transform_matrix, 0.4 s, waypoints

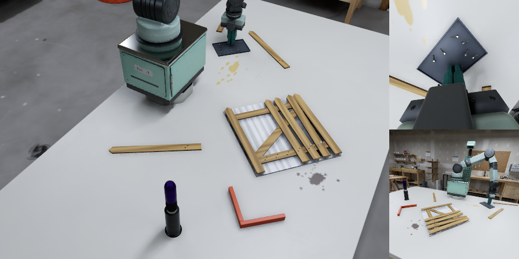R 69 401 25, 0 0 -100, -98 -19 0, 6. Camera 681 -920 958, -36 59 -72, 85 52 0
matrix: 0.186 -0.983 -0.001 0.069 -0.983 -0.186 0.000 0.401 0.000 0.001 -1.000 0.025; gripper: 0.006

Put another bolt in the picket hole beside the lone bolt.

matrix: 0.246 -0.969 0.000 0.104 -0.969 -0.246 0.001 0.399 -0.001 0.000 -1.000 0.052; gripper: 0.007
